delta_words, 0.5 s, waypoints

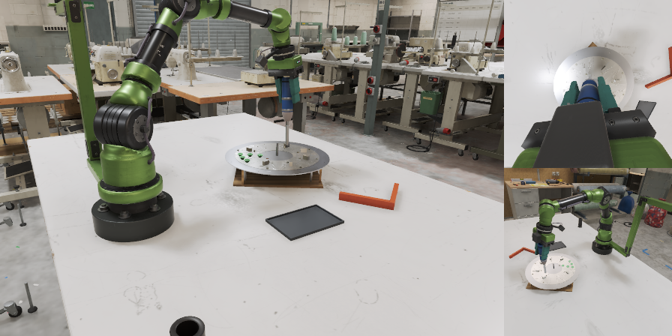R 115 194 1119, 18 98 7, 77 -10 -63, 37. Camera 401, 0 35 94, 100 -1 0

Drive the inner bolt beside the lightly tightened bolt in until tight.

R left 11 down 14 away 38 tipnear 11 tipright 2 close 36
